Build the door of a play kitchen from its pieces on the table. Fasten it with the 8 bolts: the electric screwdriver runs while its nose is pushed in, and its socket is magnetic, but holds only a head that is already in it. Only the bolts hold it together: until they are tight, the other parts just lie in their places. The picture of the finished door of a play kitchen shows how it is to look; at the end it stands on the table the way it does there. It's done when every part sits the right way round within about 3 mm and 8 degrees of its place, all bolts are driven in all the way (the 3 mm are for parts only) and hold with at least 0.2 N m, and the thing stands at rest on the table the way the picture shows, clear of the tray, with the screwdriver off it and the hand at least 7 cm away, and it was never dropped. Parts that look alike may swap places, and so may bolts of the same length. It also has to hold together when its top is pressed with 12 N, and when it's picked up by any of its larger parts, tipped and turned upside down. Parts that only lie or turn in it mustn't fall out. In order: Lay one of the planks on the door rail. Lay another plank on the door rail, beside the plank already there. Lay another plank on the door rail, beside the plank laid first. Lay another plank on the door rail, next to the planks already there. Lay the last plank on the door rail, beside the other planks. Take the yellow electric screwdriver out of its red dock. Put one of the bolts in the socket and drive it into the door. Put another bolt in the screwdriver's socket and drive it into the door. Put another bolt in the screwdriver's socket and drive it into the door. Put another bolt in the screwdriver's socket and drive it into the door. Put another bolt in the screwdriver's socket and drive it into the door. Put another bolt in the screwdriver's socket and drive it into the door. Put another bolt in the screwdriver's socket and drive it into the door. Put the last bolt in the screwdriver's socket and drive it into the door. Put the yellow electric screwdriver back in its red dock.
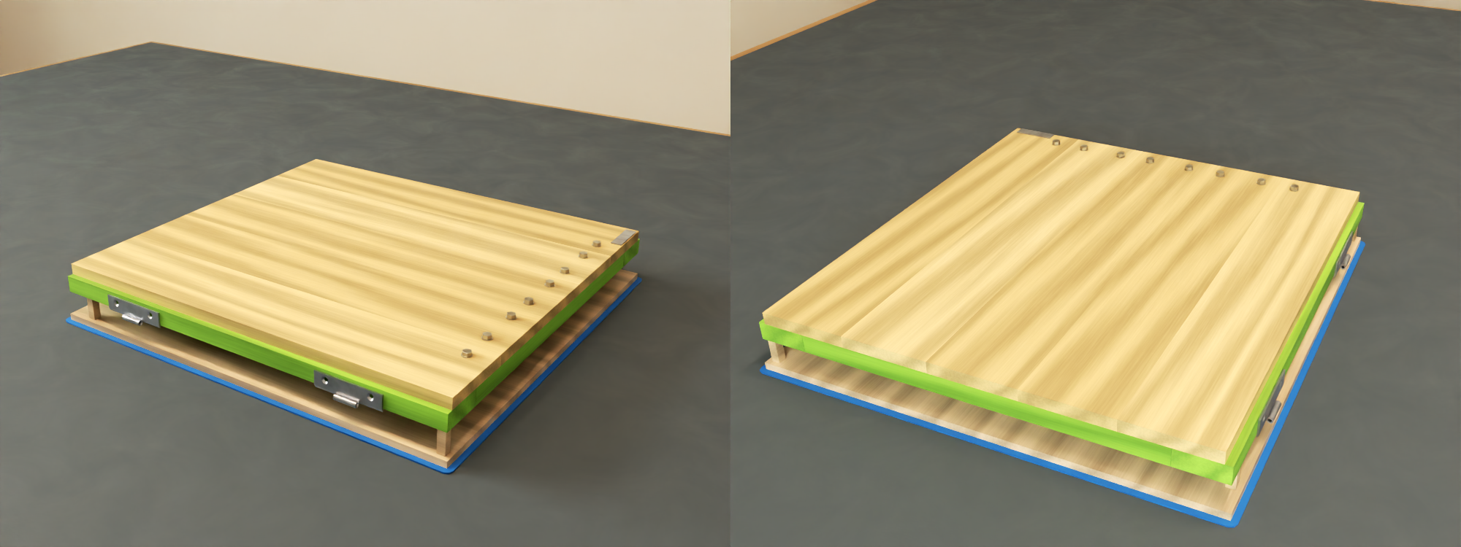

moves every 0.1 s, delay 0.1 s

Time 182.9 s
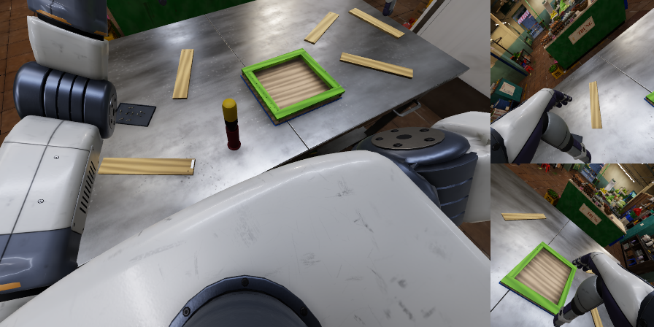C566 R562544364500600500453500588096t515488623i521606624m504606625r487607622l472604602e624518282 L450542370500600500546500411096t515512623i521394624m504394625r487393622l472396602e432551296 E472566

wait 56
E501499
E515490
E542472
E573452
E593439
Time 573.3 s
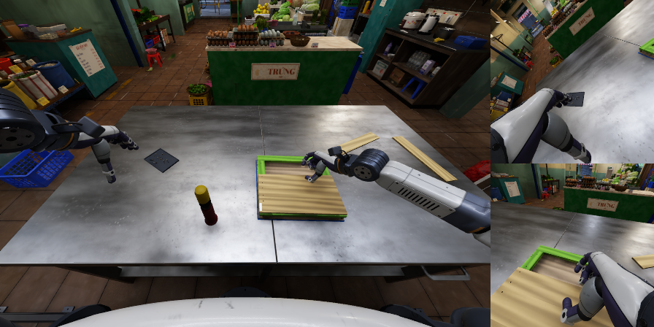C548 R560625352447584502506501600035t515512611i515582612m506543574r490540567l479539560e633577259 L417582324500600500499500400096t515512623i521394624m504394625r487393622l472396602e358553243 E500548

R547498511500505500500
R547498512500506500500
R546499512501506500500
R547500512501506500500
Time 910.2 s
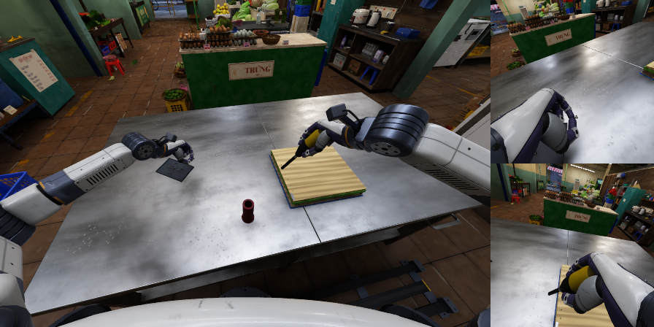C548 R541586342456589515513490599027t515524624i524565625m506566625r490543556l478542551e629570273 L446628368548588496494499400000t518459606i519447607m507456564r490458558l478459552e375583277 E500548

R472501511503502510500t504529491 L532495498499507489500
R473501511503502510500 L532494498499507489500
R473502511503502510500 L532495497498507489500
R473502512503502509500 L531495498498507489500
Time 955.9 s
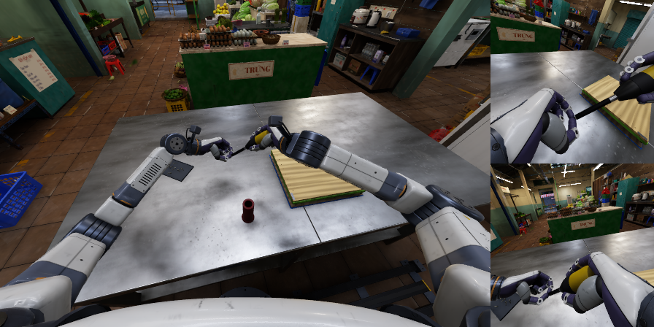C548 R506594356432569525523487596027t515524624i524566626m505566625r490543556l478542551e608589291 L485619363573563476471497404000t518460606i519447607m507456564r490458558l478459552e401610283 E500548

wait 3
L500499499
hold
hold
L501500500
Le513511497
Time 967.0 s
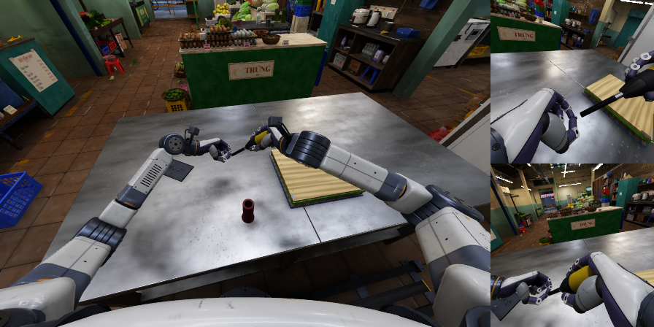C548 R506594356432569525523487596027t515524624i523566625m506566625r490543556l478542551e608589291 L483621364573564476471497404000t518460607i519447607m507456564r490458558l478459552e404613282 E500548

Lt499496498
hold
hold
hold
hold
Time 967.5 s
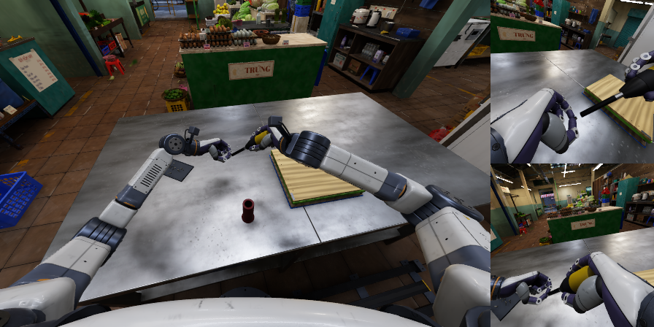C548 R506594356432569525523487596027t515524624i523566625m506566625r490543556l478542551e608589291 L483621364573564476471497404000t518460607i519447608m507456564r490458558l478459552e404613282 E500548

hold
Rm499488495
hold
hold
hold
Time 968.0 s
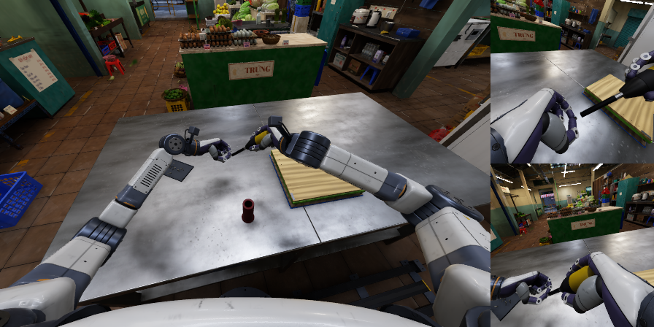C548 R506594356432569525523487596027t515524624i523566625m505566625r490543556l478542551e608589291 L483621364573564476471497404000t518460607i519447607m507456564r490458558l478459552e404613282 E500548

hold
hold
Lt501496498
hold
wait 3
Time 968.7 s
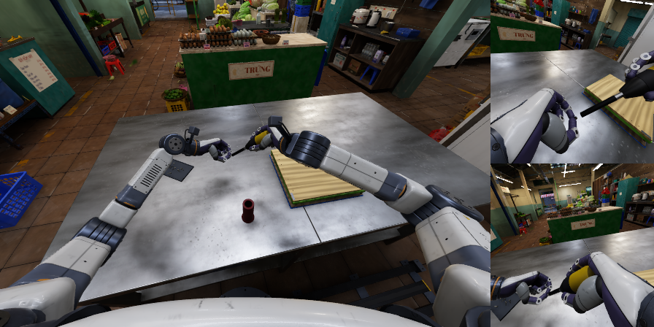C548 R506594356432569525523487596027t515524624i523566625m505566625r490543556l478542551e608589291 L483621364573564476471497404000t518460607i519447607m507456564r490458558l478459552e404613282 E500548

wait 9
Ri499486496 Lt500496497
hold
hold
Rt502529490
hold
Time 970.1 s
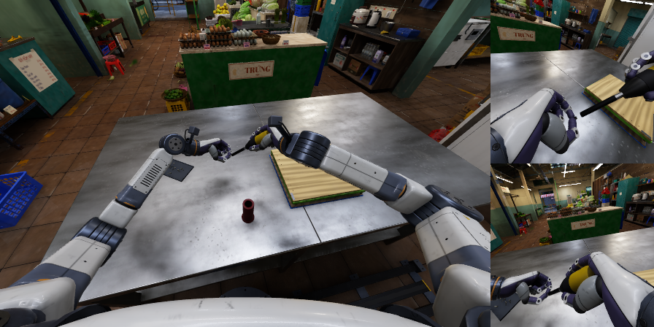C548 R506594356432569525523487596027t515524624i524566625m505566625r490543556l478542551e608589291 L483621364573564476471497404000t518460606i519447607m507456564r490458558l478459552e404613282 E500548

hold
Rt503529490
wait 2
L501498499
L501496498499500500500
Rt504529490 L500495499
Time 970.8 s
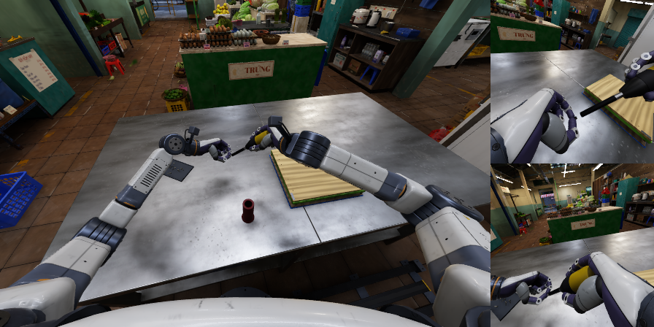C548 R506594356432569525523487596027t515524624i524566625m505566625r490543556l478542551e608589291 L484621364573564476471497404000t518460606i519447607m507456564r490458558l478459552e404613282 E500548

L500496499
hold
L501499499
hold
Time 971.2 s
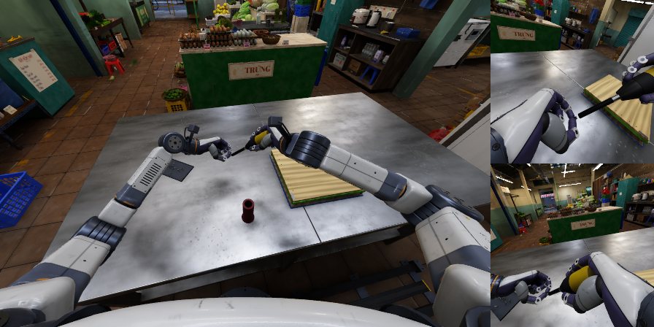C548 R506594356432569525523487596027t515524624i524566625m505566625r490543556l478542551e608589291 L484619364573564475471496404000t518460606i519447607m507456564r490458558l478459552e404612283 E500548

L501499499
L500499497
L500499496
L501500498
L503500502
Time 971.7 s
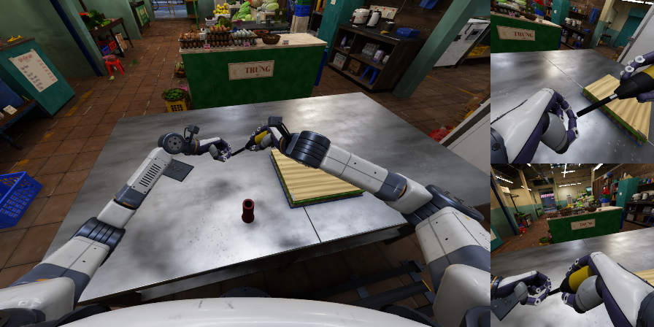C548 R506594356432569525523487596027t515524624i524566625m505566625r490543556l478542551e608589291 L484619363573564475471496404000t518460606i519447607m507456564r490458558l478459552e404612282 E500548

L504499505
Ri497486495 L503498505
L501499501
L500499496
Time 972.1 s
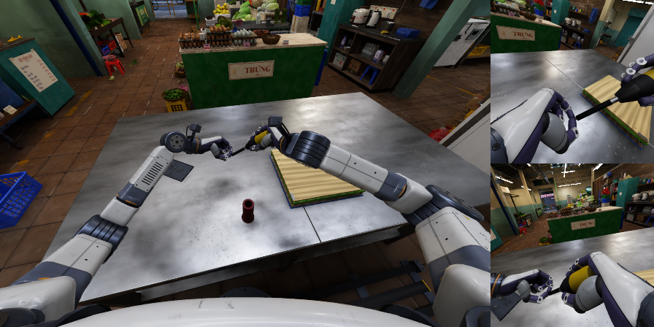C548 R506594356432569525523487596027t515524624i524566625m505566625r490543556l478542551e607589291 L485619364573564475471496404000t518460606i519447607m507456564r490458558l478459552e405612284 E500548

L499499494t501496498
Ri498486496 L498500495
L500500498
L502500502
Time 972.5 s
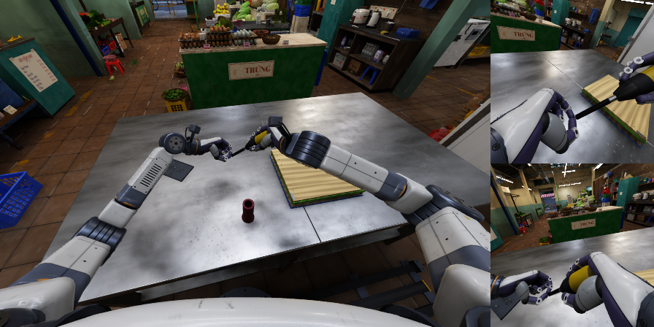C548 R506594356432569525523488597027t515524624i523566625m505566625r490543556l478542551e608589291 L485619363573564475471496404000t518459606i519447608m507456564r490458558l478459552e404612283 E500548

L504500505
L503500504
L501499501
L499499497
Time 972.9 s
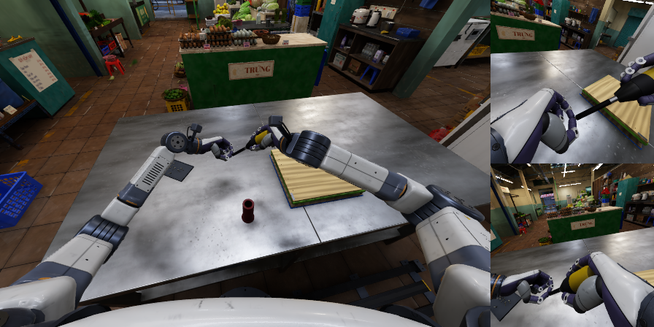C548 R506594357432569526523487596027t515524624i523566625m505566625r490543556l478542551e608589291 L486619364573564475471496404000t518459606i519447608m507456564r490458558l478459552e405612284 E500548

L498499495
L498499494
hold
hold
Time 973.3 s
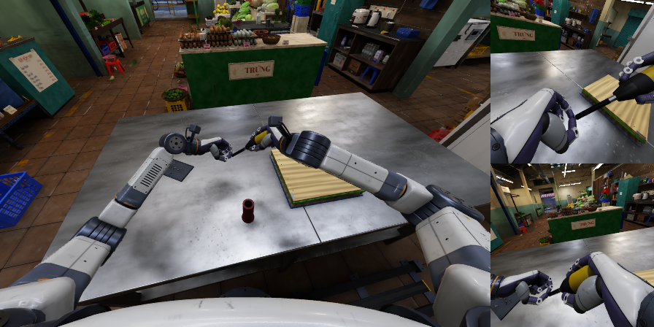C548 R506594356432569525523488597027t515524624i523566625m505566625r490543556l478542551e608589291 L485619362573564475471496404000t518459606i519447608m507456564r490458558l478459552e404613282 E500548

Rm501489496
hold
hold
hold
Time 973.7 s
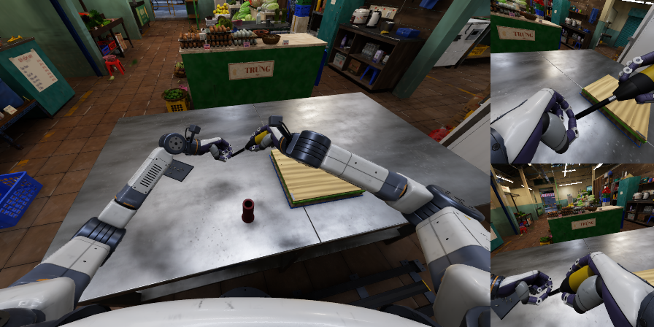C548 R506594356432569525523488597027t515524624i523566625m506566625r490543556l478542551e608589291 L485619362573564475471496404000t518459606i519447608m507456564r490458558l478459552e404613282 E500548

hold
hold
Le508507498
hold
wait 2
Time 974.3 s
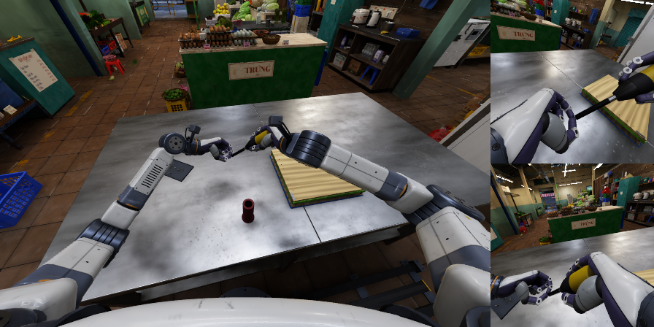C548 R506594356432569525523488597027t515524624i523566625m506566625r490543556l478542551e608589291 L485618362573564475471496404000t518459606i519447608m507456564r490458558l478459552e406614282 E500548

hold
hold
hold
hold
hold
hold
hold
Lt501497498
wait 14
Rt504529490
Lt501495498i501505497
L501499501t502492496i502509495
L502499502500499501500t502490494i502510493
L504497501500498502500i502511493m500499499r500499499l500500499
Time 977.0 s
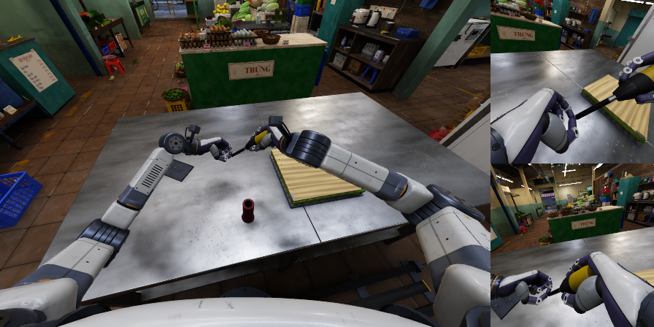C548 R506594356432569525523488597027t515524624i523566625m506566625r490543556l478542551e608589291 L485618363573564475471496404000t518459606i519447608m507456564r490458558l478459552e406614282 E500548

L505495499500498503500t502489494
L504494498500498504500r500499499l500499499
L504495498499497505500m500500499
L503496498498496506500r500500499
